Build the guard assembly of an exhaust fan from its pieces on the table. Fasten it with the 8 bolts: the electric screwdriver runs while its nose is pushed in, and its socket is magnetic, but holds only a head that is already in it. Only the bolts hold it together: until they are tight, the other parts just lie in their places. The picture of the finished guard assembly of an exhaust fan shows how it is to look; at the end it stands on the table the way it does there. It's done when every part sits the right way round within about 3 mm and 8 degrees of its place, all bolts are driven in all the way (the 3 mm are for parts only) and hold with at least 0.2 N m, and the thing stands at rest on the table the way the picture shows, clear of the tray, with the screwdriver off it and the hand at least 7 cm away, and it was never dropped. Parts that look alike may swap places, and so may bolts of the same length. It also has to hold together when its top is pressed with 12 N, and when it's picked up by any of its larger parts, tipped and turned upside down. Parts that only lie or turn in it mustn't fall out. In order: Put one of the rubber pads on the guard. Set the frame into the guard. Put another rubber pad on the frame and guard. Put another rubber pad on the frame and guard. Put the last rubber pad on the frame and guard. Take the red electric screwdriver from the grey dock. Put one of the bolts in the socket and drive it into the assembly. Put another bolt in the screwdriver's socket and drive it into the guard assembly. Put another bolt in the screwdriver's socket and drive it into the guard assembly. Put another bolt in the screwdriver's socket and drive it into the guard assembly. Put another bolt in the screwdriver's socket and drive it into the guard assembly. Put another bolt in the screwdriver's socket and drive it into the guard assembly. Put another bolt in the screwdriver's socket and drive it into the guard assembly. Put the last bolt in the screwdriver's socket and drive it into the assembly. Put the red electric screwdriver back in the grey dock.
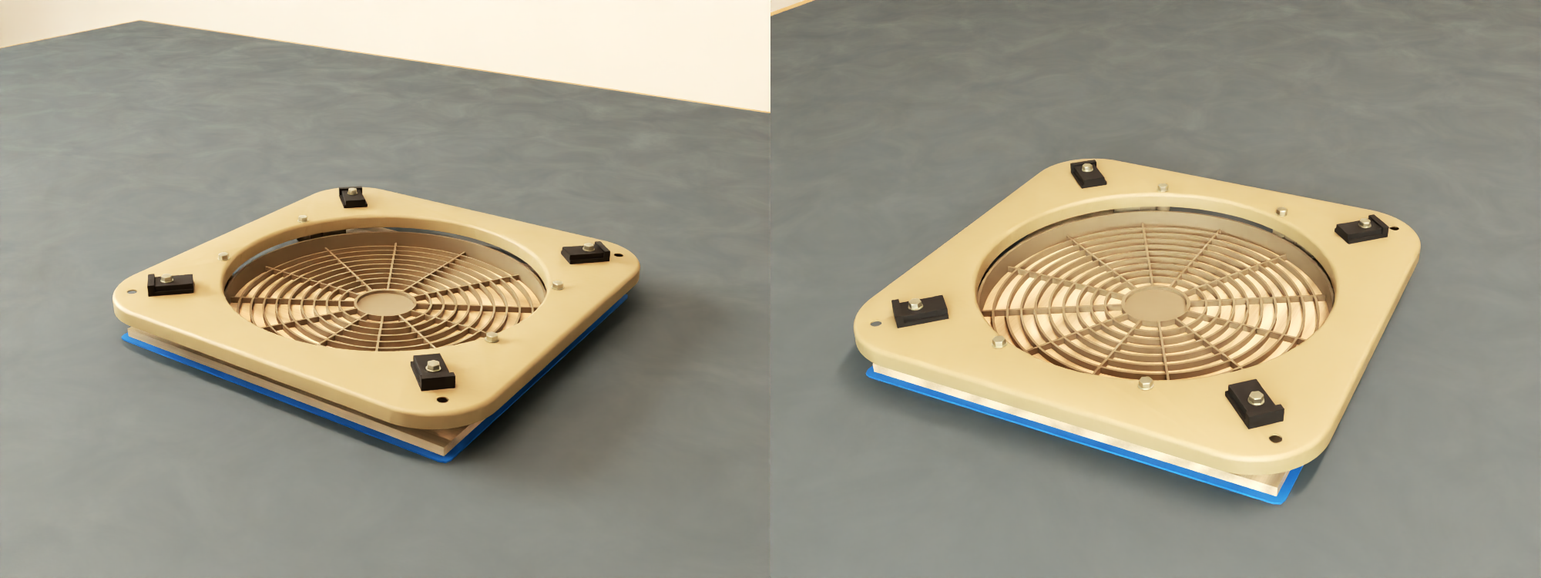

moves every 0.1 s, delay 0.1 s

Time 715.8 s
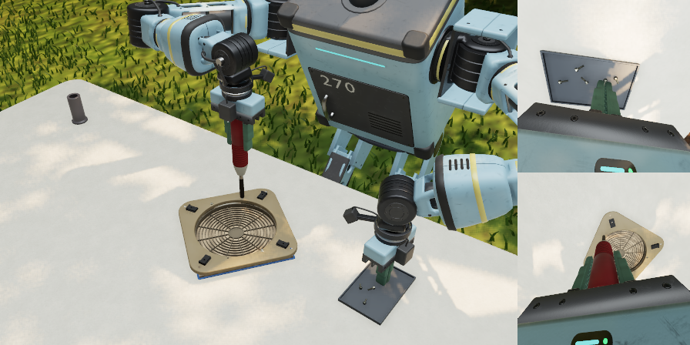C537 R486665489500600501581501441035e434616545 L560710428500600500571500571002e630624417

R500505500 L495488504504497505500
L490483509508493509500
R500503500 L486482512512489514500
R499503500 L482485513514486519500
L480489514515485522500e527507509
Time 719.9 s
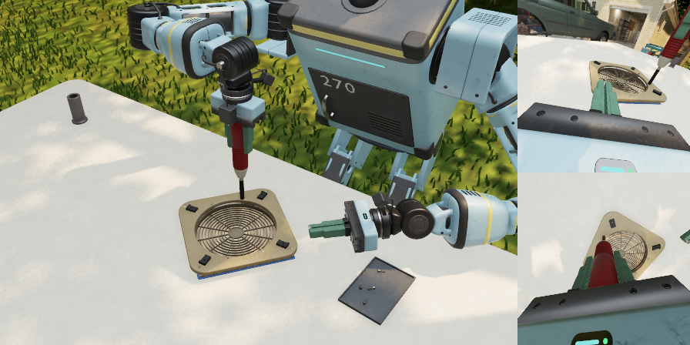C537 R486667489500600501581501441035e434617545 L523692448401509494494500600002e655683457

hold
hold
R500502500
R500501500
R500499500
R500498500
R500499500
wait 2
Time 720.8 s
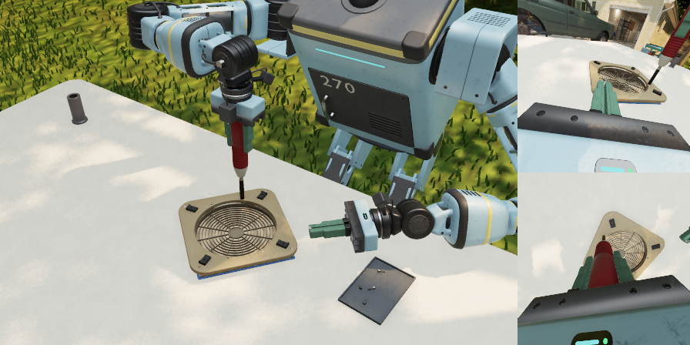C537 R486667489500600501581501441035e434617545 L523692448401509494494500600002e655683457

hold
hold
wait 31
R500498500
R501494500
R502487498
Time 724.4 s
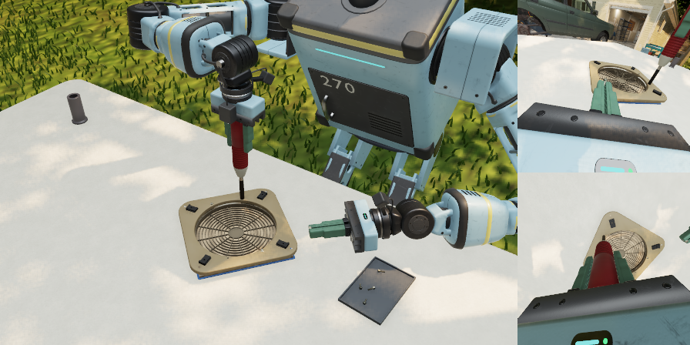C537 R486666489500600501581501441035e434616545 L523692448401509494494500600002e655683457

R506479495
R511475489
R518472481e513481477
R524472474 Le500501502
R527477469e523483465
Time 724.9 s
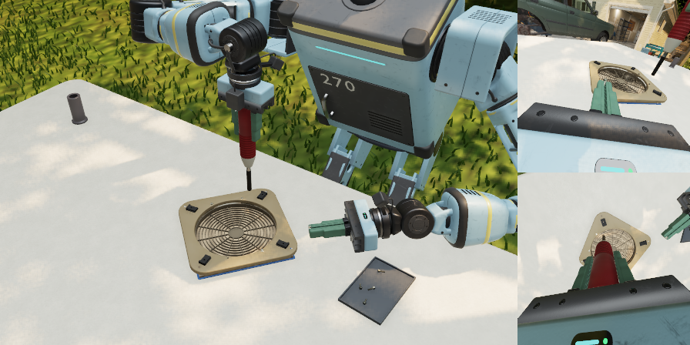C537 R494653481500600500581501441035e440608534 L523692447401509494494500600002e654682457

R529484467
R531482464
R532490464
R533493463
R533497464e535495470
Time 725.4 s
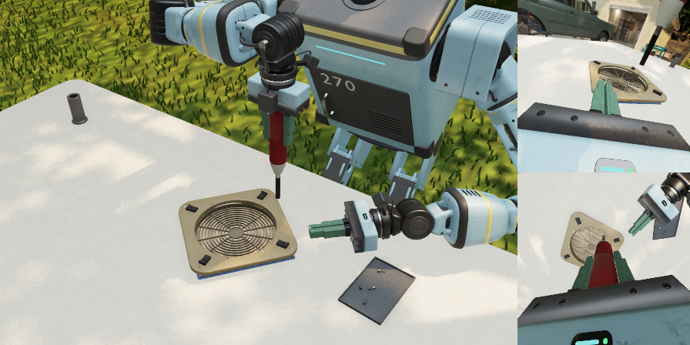C537 R511646461500600501581501441035e457604514 L523692448401509494494500600002e654682457

R530502466
R525504472
R517506480
R510504487
R504502495
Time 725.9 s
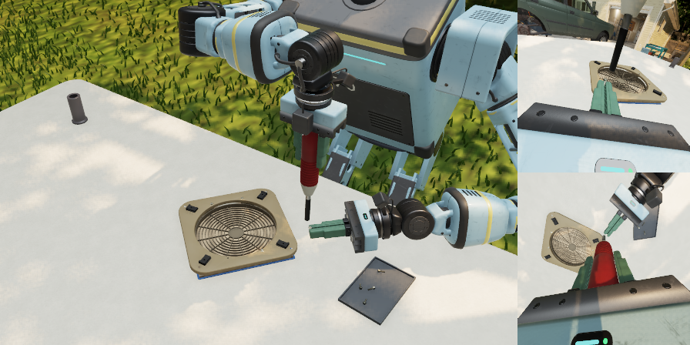C537 R523648448500600501581501441035e471604503 L523692447401509494494500600002e654682457

hold
hold
hold
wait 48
R501501500
R502505499
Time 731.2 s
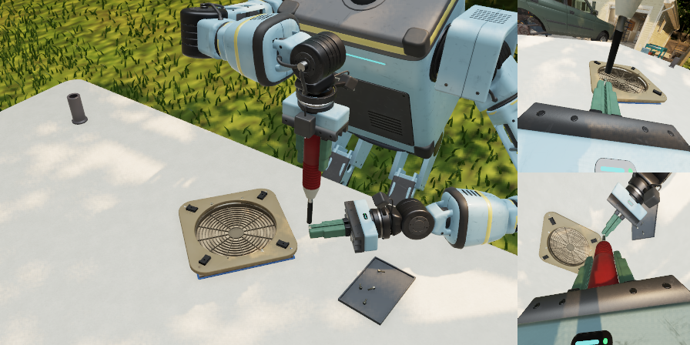C537 R523649448500600501581501441035e471604503 L523692448401509494494500600002e654682457

R502506500
R501505500 L500499500
R500503500500495500500
R500502500500489500500
R500501501500480500500 L500499500500500501500
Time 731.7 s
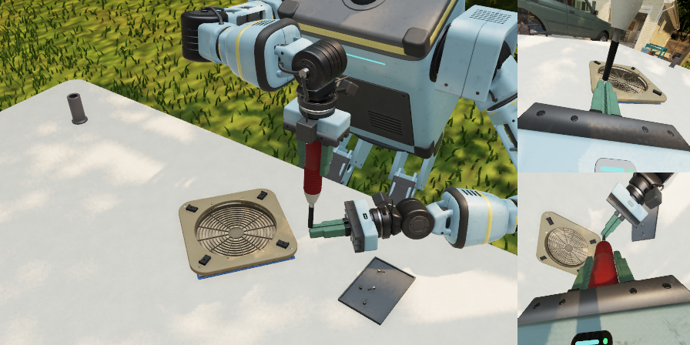C537 R524652447500600501584501446035e471606502 L523692447401510494494500600002e654682457

R500500501500471500500
R500500501500464500500
R500500500500461500500e500502500
R500499500500459500500
R500499500500460500500
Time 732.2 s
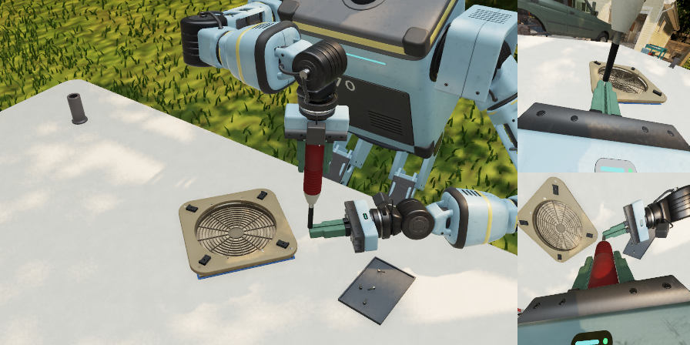C537 R523652447499600500600501505035e471608502 L523692447401509494494500600002e654681458

R500501501500467500500
R500499501500476500500
R500499500500490499500
R500500500500502499500
R500500500500506500500e500497501
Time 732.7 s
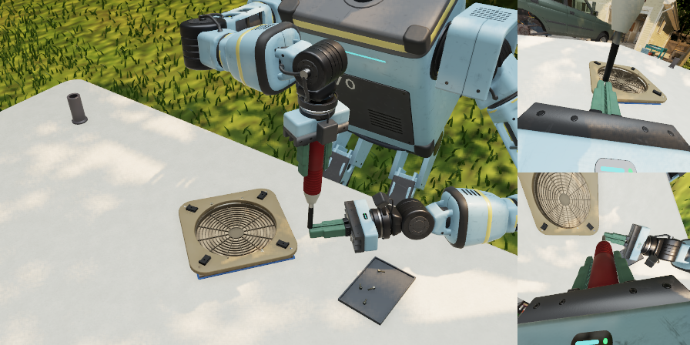C537 R523652447499600500589501546035e471610502 L523692447401509494494500600002e654681458

R501500500500505500500 Le500504500
Re500498500
hold
hold
R500501500
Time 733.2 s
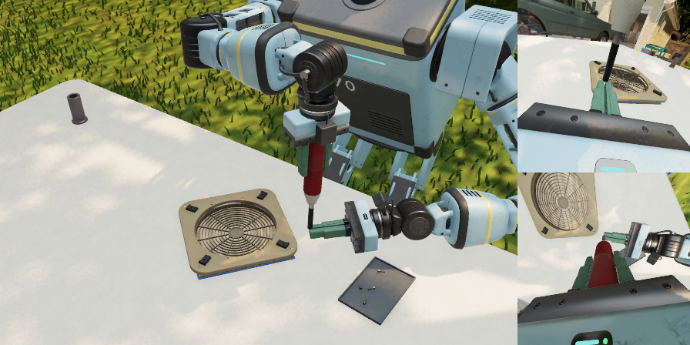C537 R523652447499600500591501541035e471609502 L523692447401509494494500600002e654682458

hold
hold
hold
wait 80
L500500500500500500514
L500500500500500500511
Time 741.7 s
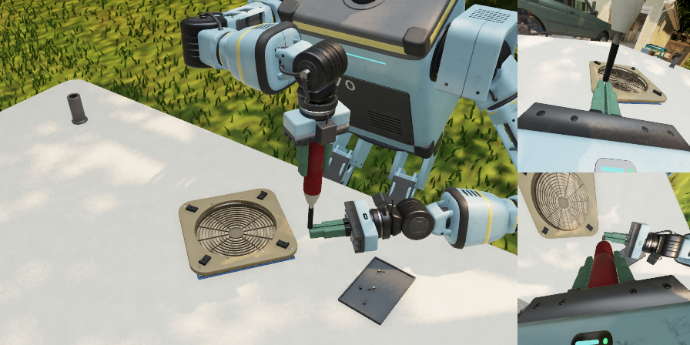C537 R523652447499600500591501541035e471609502 L523692447401509494494500600002e654682458

hold
hold
L502501501
R500497500 L507500501500500499500
R496494500 L515500499500500496500
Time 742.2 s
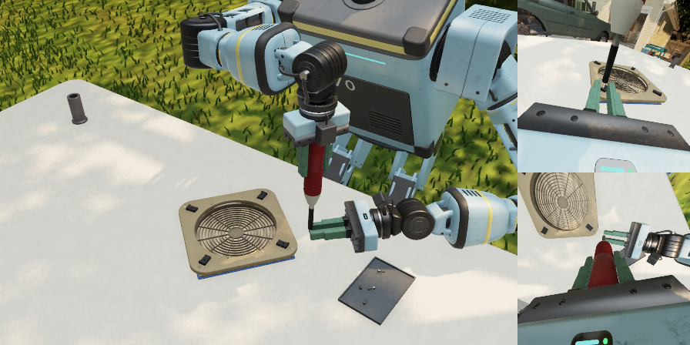C537 R523653447499600500591500541035e471609502 L524692448401509494494500600013e656681458

R489491498 L523502497501501489500e521477489
R480489496 L528503496501502482500e522467482
R469490495 L529503494501503474500e517460474
R460494494 L528504493501504469500
R454501493 L526506492501504467500
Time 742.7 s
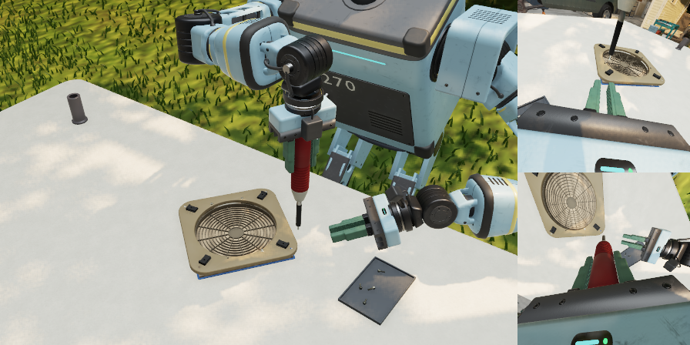C537 R512648446499600500591501541035e465608506 L537693445409541497497500600013e664663447

R453506492 L525507490501503467497
R453511492 L526507490500503467500
R456515492e486507510 L526507490500504466500
R463519494 L524507490499504466500
R471518495 L523508490499504467500
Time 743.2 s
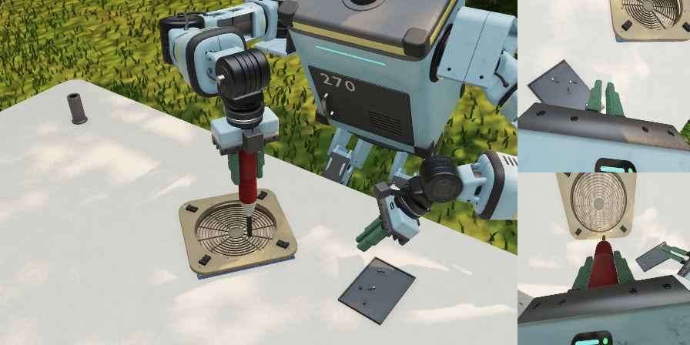C537 R487655442500600501591500541035e457613511 L551697440450587502504500600009e654657434

R480514497 L523509489498503468500
R489510498 L520511490498503472500
L514511493499502479500
R500500500 L509509496499501487500
L504504498499500494500
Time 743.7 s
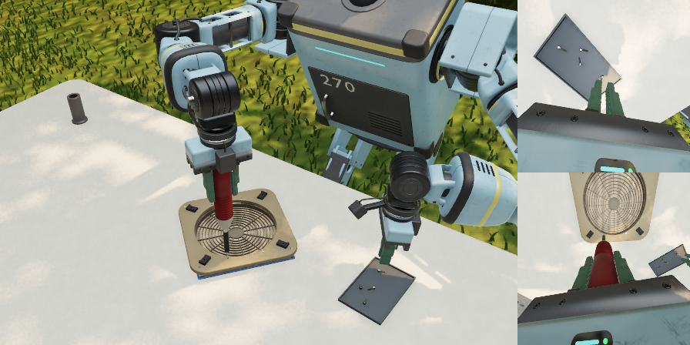C537 R480661440499600501591500541035e455616512 L562703435497600501509499600009e639660428

hold
L499500500
hold
hold
hold
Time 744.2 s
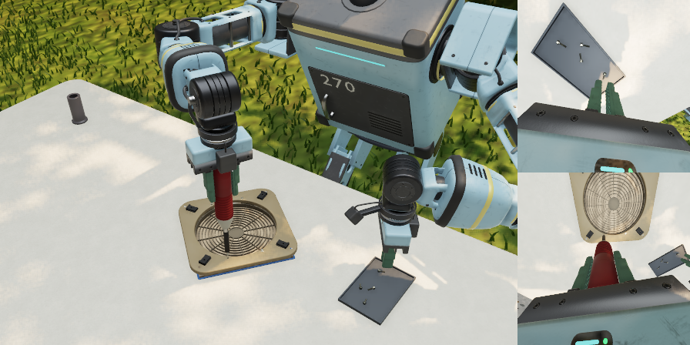C537 R480661440499600500591500541035e455616512 L562703435500600500509500600009e639660428

hold
hold
hold
hold
hold
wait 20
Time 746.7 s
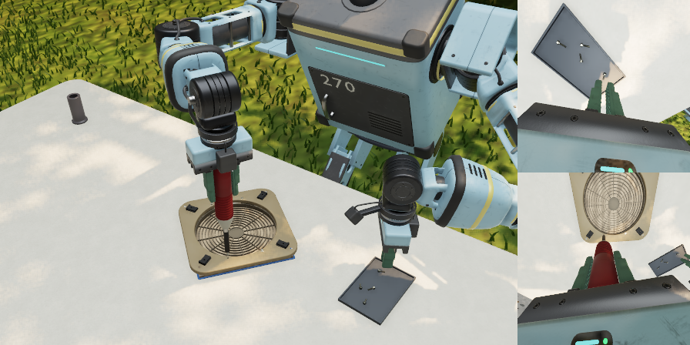C537 R480661440499600500591500541035e455616512 L562703435500600500509500600009e639660428

hold
hold
hold
hold
hold
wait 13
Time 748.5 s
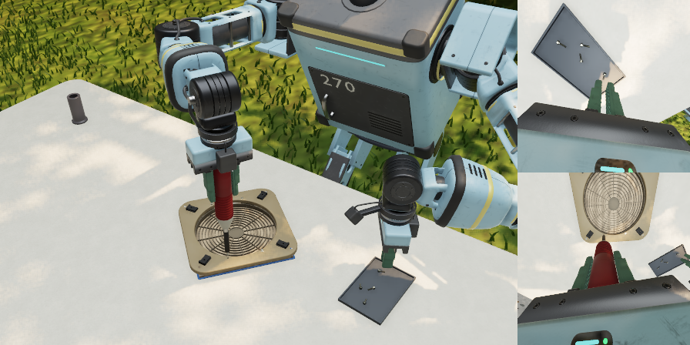C537 R480661440499600500591500541035e455616512 L562703435500600500509500600009e639660428

hold
hold
hold
hold
hold
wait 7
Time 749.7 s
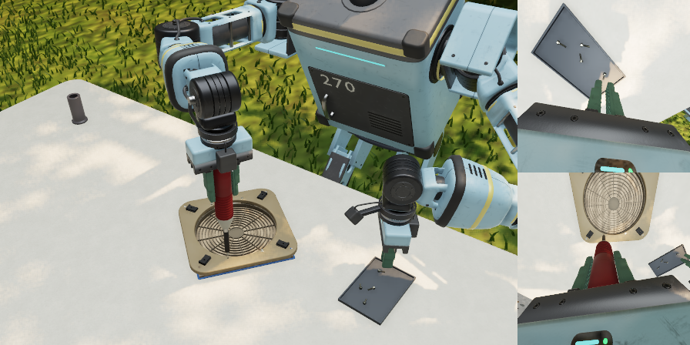C537 R480661440499600500591500541035e455616512 L562703435500600500509500600009e639660428

hold
hold
hold
hold
hold
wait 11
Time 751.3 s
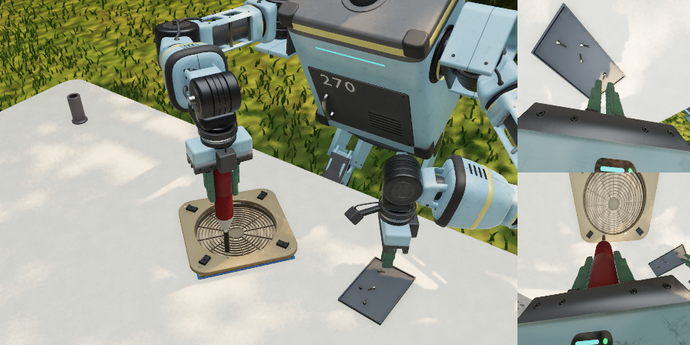C537 R480661440499600500591500541035e455616512 L562703435500600500509500600009e639660428

hold
hold
hold
hold
hold
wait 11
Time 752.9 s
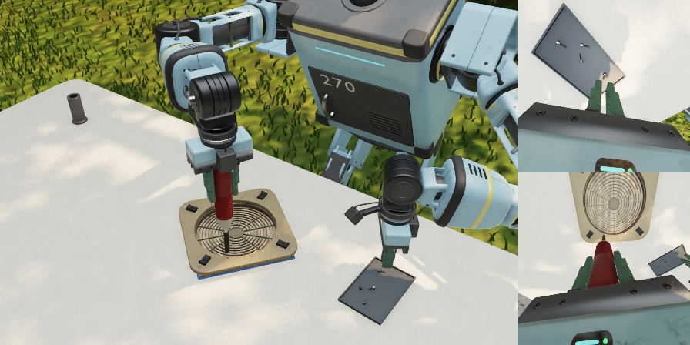C537 R480661440499600500591500541035e455616512 L562703435500600500509500600009e639660428

hold
R500501500 L500503500
R500503500 L500507499
R500503500 L500510499
R500502500 L500511500
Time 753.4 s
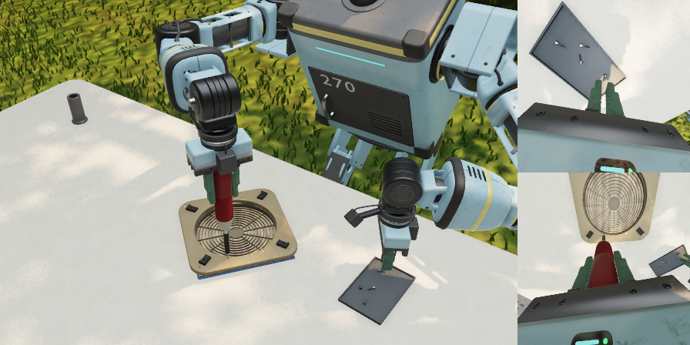C537 R480662440499600500591500541035e455616512 L562706434500600500509500600009e639661429

R500502500 L500511501
R500501500 L500510501
R500501500 L500507500
R500502501
L500501500
